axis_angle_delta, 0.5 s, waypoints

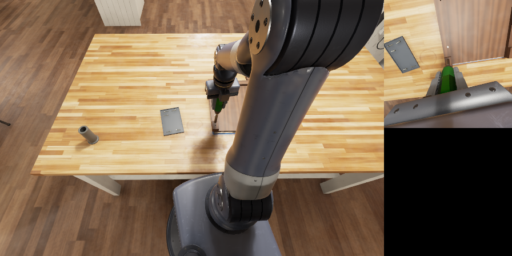R 413 -60 922, 0 0 -100, -6 -100 0, 30. Base. Camera 6 138 1480, 50 -11 -86, -22 -98 0

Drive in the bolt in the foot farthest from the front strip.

position: 0.0 0.0 -0.6; rotation: 0.47 0.70 -0.54 0.3; gripper: 0.0
base: 0.0 0.0 0.0
